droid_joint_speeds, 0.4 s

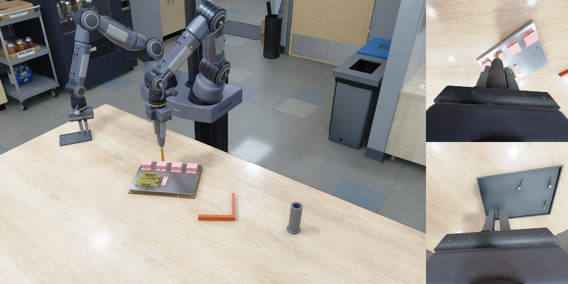R joints 5 50 -15 101 -17 26 128, 456 -297 15, 0 0 -100, 80 -60 0, 10. L joints 0 28 4 106 -28 50 11, 448 213 183, 2 -1 -100, 18 98 -1, 31. Torso joints 533. Base. Camera 1390 1195 1007, -67 -51 -54, -60 80 -2

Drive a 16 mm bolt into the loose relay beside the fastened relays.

[0.00, 0.00, 0.00, -0.01, 0.00, 0.00, 0.00, 1.00, 0.01, -0.01, 0.00, -0.01, 0.02, 0.02, 0.01, 1.00, 0.000, 0.000, 0.000, 0.000]
